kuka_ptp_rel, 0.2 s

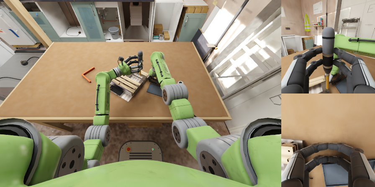R joints -9 33 44 14 34 -109 159, 650 -115 758, 2 -1 -100, -43 -90 0, 0, tips 18 -7 131, 18 7 131, -18 7 130, -18 -7 130. L joints 2 -17 61 66 97 -69 43, 620 7 1000, 57 -82 0, -82 -57 0, 23, tips 19 19 146, 18 -20 146, -18 -20 146, -18 19 145. Torso joints 600. Base. Head 0 58. Camera 103 0 1432, 53 0 -85, 0 -100 0

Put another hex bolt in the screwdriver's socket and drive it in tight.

R: PTP_REL {A1 -0.01, A2 -0.04, A3 0.05, A4 0.01, A5 0.01, A6 -0.02, A7 0.02}
R: SET_thumb({thumb_x 0.0, thumb_y -0.8, thumb_z -1.2})
R: SET_index({index_x 0.0, index_y -0.8, index_z -1.6})
R: SET_middle({middle_x 0.0, middle_y -1.4, middle_z -1.3})
R: SET_ring({ring_x 0.0, ring_y 0.3, ring_z -1.1})
L: GRIP(8.5)
